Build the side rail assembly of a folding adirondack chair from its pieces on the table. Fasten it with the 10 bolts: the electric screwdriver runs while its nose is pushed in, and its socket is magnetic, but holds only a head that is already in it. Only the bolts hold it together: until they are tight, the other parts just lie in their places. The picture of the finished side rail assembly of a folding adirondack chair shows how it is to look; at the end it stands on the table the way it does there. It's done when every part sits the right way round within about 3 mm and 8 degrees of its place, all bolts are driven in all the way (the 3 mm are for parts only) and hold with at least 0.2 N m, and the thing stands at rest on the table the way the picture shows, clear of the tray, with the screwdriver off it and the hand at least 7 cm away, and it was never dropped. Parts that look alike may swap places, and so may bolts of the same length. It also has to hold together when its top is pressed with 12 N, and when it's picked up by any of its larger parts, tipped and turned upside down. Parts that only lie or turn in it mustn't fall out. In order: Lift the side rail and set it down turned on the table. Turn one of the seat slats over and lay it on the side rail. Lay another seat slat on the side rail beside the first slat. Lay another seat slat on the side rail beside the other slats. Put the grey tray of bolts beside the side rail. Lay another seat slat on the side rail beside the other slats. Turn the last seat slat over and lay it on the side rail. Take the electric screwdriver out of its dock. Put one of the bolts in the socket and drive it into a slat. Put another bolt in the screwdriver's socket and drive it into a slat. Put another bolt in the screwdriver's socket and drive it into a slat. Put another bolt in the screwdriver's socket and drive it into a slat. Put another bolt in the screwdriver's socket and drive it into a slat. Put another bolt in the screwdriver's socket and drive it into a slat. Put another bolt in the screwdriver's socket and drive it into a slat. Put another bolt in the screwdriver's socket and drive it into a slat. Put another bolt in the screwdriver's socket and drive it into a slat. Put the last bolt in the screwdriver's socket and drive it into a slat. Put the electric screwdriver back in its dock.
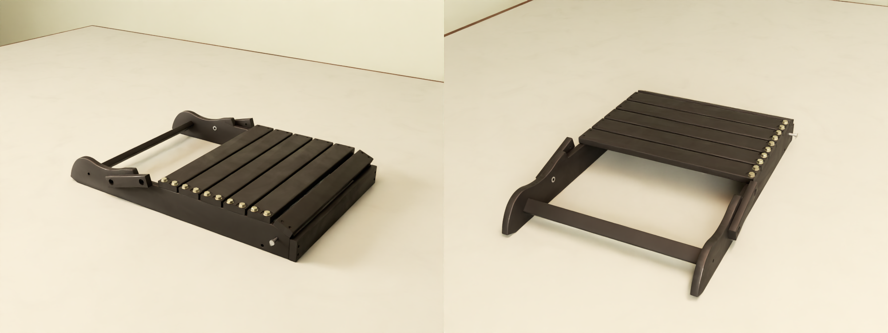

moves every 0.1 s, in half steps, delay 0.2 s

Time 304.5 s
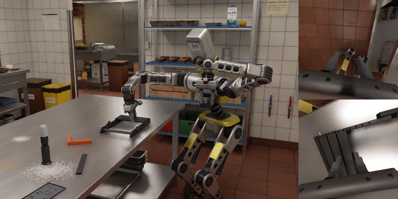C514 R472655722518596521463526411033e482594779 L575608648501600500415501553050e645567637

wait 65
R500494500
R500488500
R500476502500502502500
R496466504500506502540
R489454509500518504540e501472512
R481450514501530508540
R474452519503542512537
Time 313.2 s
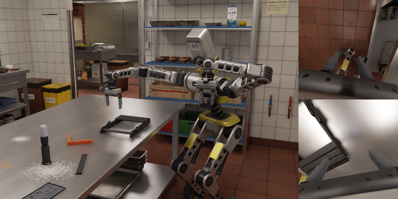C514 R435639748502600502430500571110e483587799 L575608648501600500415501553050e645567637

R487504507500518502500
R494502505
R498500500500502500500
R500500500
hold
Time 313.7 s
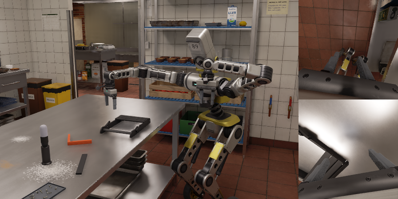C514 R430640750501600500446500584110e483587799 L575608648501600500415501553050e645567637

hold
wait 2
R500500498 L502500500 B500500504
R501500486500498500500 L510500497500496500500 B500500515
R502500462500494500500 L524500495500492500500 B500500530
R505498437500488500500 L537500492500490500500 B500500545
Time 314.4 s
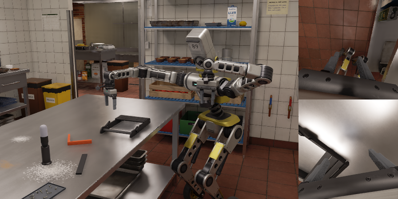C514 R430641747500600500444500583110e482587796 L577608648501600500414501550050e647567637

R510498426500488502500 L546500493500488500500 B500500557
R513500432500488502500 L544500495500488500500 B500500565
R514500444500490500500 L538500500500490500500 B500500571
R512500459500492500500 L528500501500494500500 B500500574
R509500473 L518500502500496500500 B500500574
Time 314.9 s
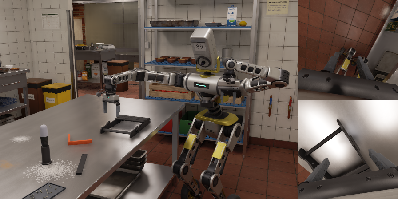C514 R440640695500600500421500562110e478587756 L611608646500600500402500522050e679575652

R503500492 L506500501 B500500569
R495500509 L494500501 B500500561
R484500524498504500500 L481500496500504498500 B500500551
R476500537498508500500 L473500491500508498500 B500500539
R467500548500510500500 L464500488500510500500 B500500524
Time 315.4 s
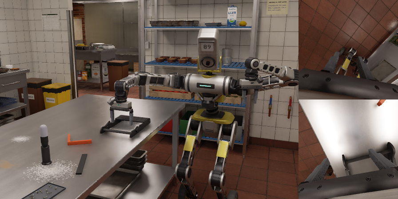C514 R459640657500600500409500540110e481587726 L636608652500600500400500497050e701575674

R460500559500512500500 L458500486500512500500 B501500510
R460500561500512500500 L456498487500512500500 B504500501
R467502550500510500500 L463498488500510500500e472470487 B510500499
R481500530500506500500 L477500490500506500500 B517500500
R493500513 B525500500
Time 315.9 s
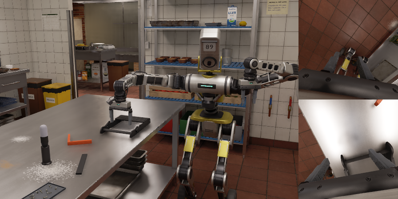C514 R453640664500600500411500546110e474587733 L630608648501600500400501502050e696568672

R496500504 L498502498 B531500500
B538500500
B543500500
B549500500
B554500501
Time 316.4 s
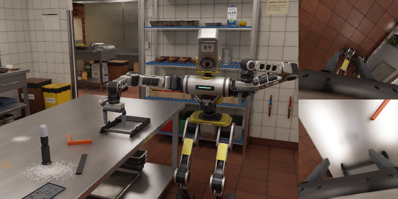C514 R446640650500600500411500546110e467588719 L622608632501600500400501503050e688567656

B559500501
B563500500
B566500500
B569500500
B571500500
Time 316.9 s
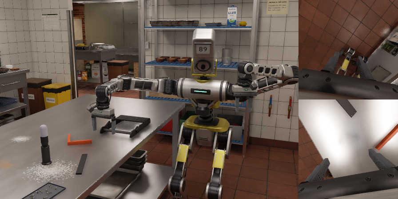C514 R434640620500600500411500546110e455588689 L610608602501600500400501503050e676567627

B573500500
B574500500
B574500500
B573500500
B572500501
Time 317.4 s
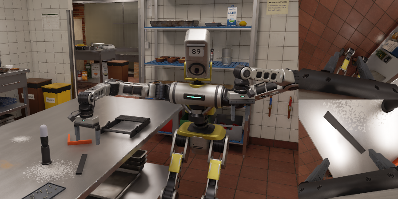C514 R419640584500600500411500546110e440588653 L595608566501600500400501503050e661567591

B571500501
B568500500
B565500500
B561500500
B557500500
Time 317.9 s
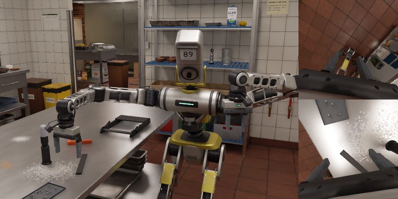C514 R405640549500600500411500546110e426588618 L581608532501600500400501503050e647567556

B552500500
B547500500
B541500500
B535500500
B529500500
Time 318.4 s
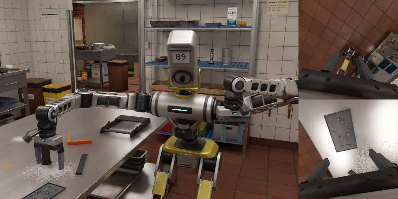C514 R394640524500600500411500546110e416588593 L571608507501600500400501503050e637567531

B522500500
B515500500
B508500500
hold
hold
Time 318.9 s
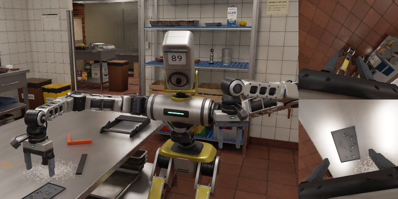C514 R390640514500600500411500546110e412588584 L567608497501600500400501503050e633567522

hold
hold
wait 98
R500502500
R502510500
R502522500
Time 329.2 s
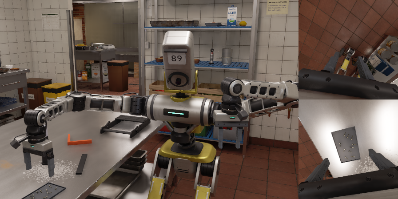C514 R390640515500600500411500546110e412588584 L567608497501600500400501503050e633567522

R502542500
R504558500
R506570499
R504568500
R502558500
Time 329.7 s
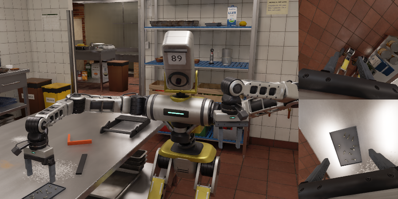C514 R391650514500600500411500546110e411592584 L567608497501600500400501503050e633567522

R502544498
R502530498
R500518500
R500510500
hold
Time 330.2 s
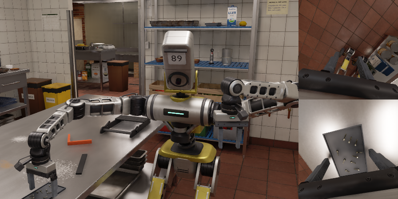C514 R392663514500600500411500546110e411597583 L567608497501600500400501503050e633567522

hold
hold
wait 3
R500500500500500500494
hold
hold
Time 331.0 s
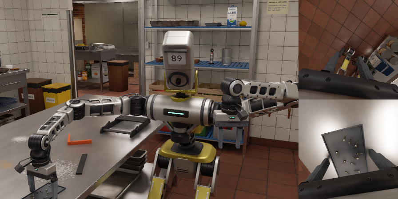C514 R392664514500600500411500546109e411597583 L567608497501600500400501503050e633567522

R500500500500500500494
hold
R500500500500500500494
hold
R500500500500500500494
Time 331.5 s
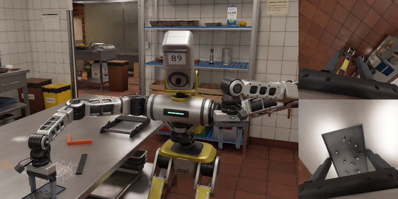C514 R392664514499600500411500546096e411597583 L567608497501600500400501503050e633567522

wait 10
R500498500
R500496500
R500490500
R500482500
R500468500
R502456500
R508442503
R515440510500498500500
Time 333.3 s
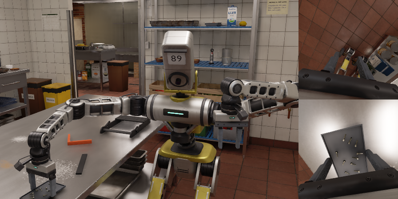C514 R392660514500600500411499546096e411595584 L567608497501600500400501503050e633567522

R528444521
R544454532500496500500
R559464540
R570472549500494498500e490488553
R576486554500494498500
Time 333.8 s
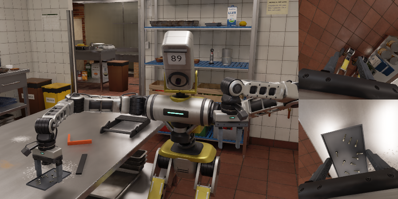C514 R401648521499600500410499544096e409591593 L567608497501600500400501503050e633567522

R576498554500494500500
R568506549502494500500
R557508542502494498500
R543510530
R530508519500498500500
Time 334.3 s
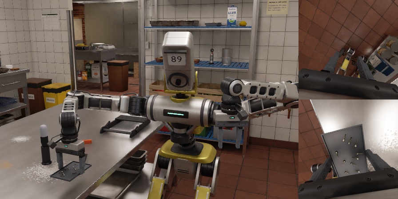C514 R419648534500600500408500539096e407591605 L567608497501600500400501503050e633567522

R517504510
R509498505
hold
hold
hold
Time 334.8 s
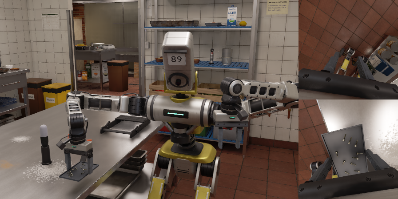C514 R423650536500600500408500538096e407592606 L567608497501600500400501503050e633567522

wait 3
B496500500
B487500500
B475500500
R502492504 B463500500
B452500501
B443500501
B438500501
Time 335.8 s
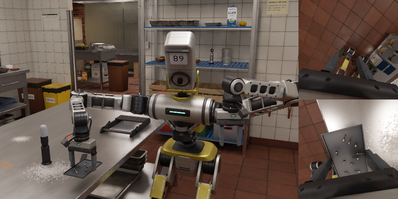C514 R428650547500600500408500538096e412592620 L571608508501600500400501503050e639567535

B435500500
B434500500
B436500500
B442500501
B449500501
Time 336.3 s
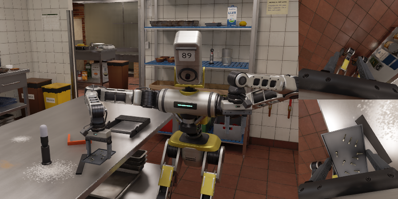C514 R441650579500600500408500538096e425592652 L584608540501600500400501503050e652567567

B458500500
B469500500
B482500500
R500496498
R498496500 L498502498 B500500496
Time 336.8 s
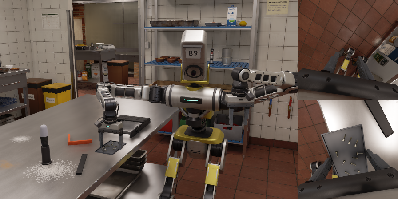C514 R450650600500600500407500538096e433592670 L593608561501600500400501503050e659567586

R495496507500502500500 L494500497500502500500 B501500489
R492494517500504500500 L486498498500504500500 B500500482
R489494525500506500500 L479498496500506500500 B500500475
R487494526500506500500 L477500494500506500500 B500500468
R487494526500506500500 L477500494500506500500 B499500462
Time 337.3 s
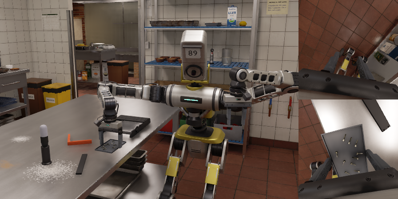C514 R446650607500600500410500543096e433593680 L588608560501600500400501508050e653566580

R491492525500506500500 L477500496500506500500 B499500456
R493494527500506500500 L480500498500506500500 B500500450
R493494525500506500500 L480500498500506500500 B500500444
R494494523500506500500 L480500500500506502500 B500500439
R496492523500504500500 L482500502498506502500 B500500434
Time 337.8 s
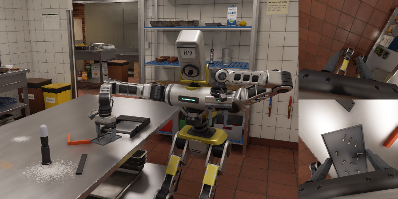C514 R437650633500600500421500561096e440595709 L565608557501600500404501529050e632563565

R498494522500504500500 L484500502498504500500e486486499 B500500430
R498494520500504500500 L486500501500504500500 B500500426
R500496518500504500500 L486500503500504500500 B500500423
R502494516500504500500 L488500503500504500500 B500500420
R503494514 L490500505 B500500418
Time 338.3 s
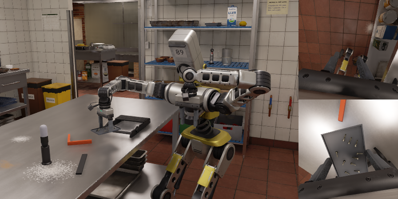C514 R433650672500600500443500582096e459596744 L533608561501600500418501557050e600560550

R503494512500502500500 L492500505500502500500 B500500416
R503494508502502500500 L494500503500502502500 B500500414
R503494506 L496500502 B500500413
R502494504500502500500 L498500502500502500500 B500500414
B500500414
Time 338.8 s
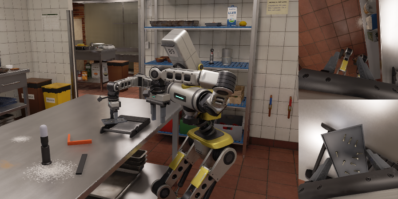C514 R443650715500600501473500596096e491597774 L500608577501600499441501581050e561560545

L502500498 B500500415
R500494496 B500500417
R497492494500498500500 L504500496500498500500 B500500420
R495494492 L505500493 B500500422
R493494493500498500500 L507498491500498502500 B500500425
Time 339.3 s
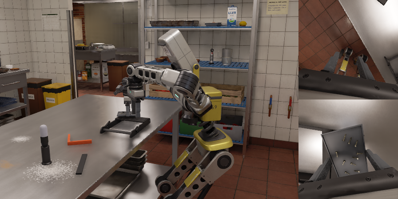C514 R465650749500600500505500600096e528597791 L477608601501600499469501595050e524560552

R493494491500498500500 L507498491500498502500 B500500429
R489494489500496500500 L507500489500496500500 B500500433
R487494489500496500500 L507502487 B500500438
R487494489500496500500 L506500485502496500500 B500500443
R485492488500496500500 L506500483502494500500 B500500448
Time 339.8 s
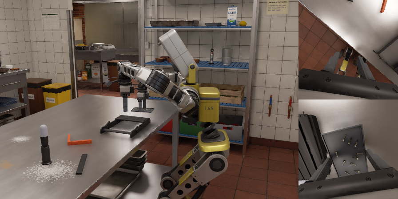C514 R488650770500600500528500596096e559596795 L464608624500600499493501600050e498561563

R482494486500496500500 L506500481500494500500 B500500454
R480494486500494500500 L506500481500496500500 B500500460
R478494486500494500500 L506500479500494500500 B500500467
R476492486502494500500 L506500477500494500500 B500500474
R474494487502494500500 L506500477500494500500 B500500480
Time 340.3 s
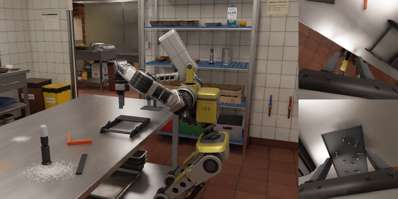C514 R503650779500600500541500591096e574594795 L460608637500600499506501600050e485563571

R474494487500494500500e474488499 L508500477500494500500 B500500487
R476494486500494502500 L508500477500494500500e514506480 B500500494
R476490486500494502500 L508498477500494500500
R478492486500494500500 L506498479500494500500
R487496491 L502502486
